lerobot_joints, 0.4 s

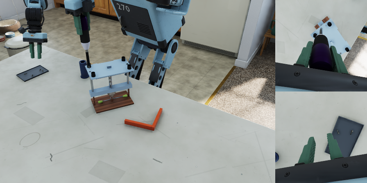R joints 133 35 -134 91 -81 38 19, 606 -218 130, 31 19 -93, 51 -86 -1, 28. L joints 132 27 -89 69 102 -104 -36, 587 197 379, 0 -1 -100, -98 -19 0, 37. Torso joints 431. Base. Camera 1160 980 762, -61 -54 -58, -66 75 -1
{"right_j1.pos": 132.7, "right_j2.pos": 35.3, "right_j3.pos": -133.5, "right_j4.pos": 91.1, "right_j5.pos": -80.7, "right_j6.pos": 37.7, "right_j7.pos": 19.5, "right_grip.pos": 25, "left_j1.pos": 132.3, "left_j2.pos": 27.5, "left_j3.pos": -88.9, "left_j4.pos": 68.8, "left_j5.pos": 102.1, "left_j6.pos": -104.4, "left_j7.pos": -35.7, "left_grip.pos": 34, "t1.pos": 431.1, "forward.pos": 0.0, "left.pos": 0.0, "turn_left.pos": 0.0}

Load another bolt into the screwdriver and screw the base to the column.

{"right_j1.pos": 121.0, "right_j2.pos": 30.7, "right_j3.pos": -126.6, "right_j4.pos": 65.8, "right_j5.pos": -71.2, "right_j6.pos": 57.5, "right_j7.pos": 20.4, "right_grip.pos": 24, "left_j1.pos": 132.6, "left_j2.pos": 27.5, "left_j3.pos": -88.8, "left_j4.pos": 68.9, "left_j5.pos": 102.2, "left_j6.pos": -104.7, "left_j7.pos": -35.6, "left_grip.pos": 1, "t1.pos": 429.4, "forward.pos": 0.0, "left.pos": 0.0, "turn_left.pos": 0.0}
